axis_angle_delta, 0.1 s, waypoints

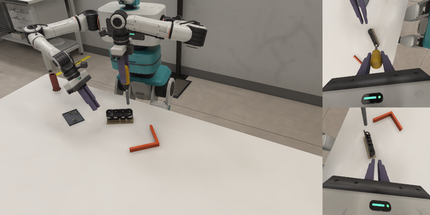R 457 -44 98, 2 49 -87, 100 -4 0, 12. L 402 102 244, 0 -1 -100, -100 -7 0, 36. Base. Camera 1291 561 799, -77 -25 -59, -30 95 -2

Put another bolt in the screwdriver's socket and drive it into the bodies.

right position: 0.7 -1.7 -0.5; rotation: -0.25 0.06 -0.97 22.0
left position: 0.0 0.0 0.1; rotation: -0.85 0.49 -0.18 0.2; gripper: 0.0
base: 0.0 0.0 0.0
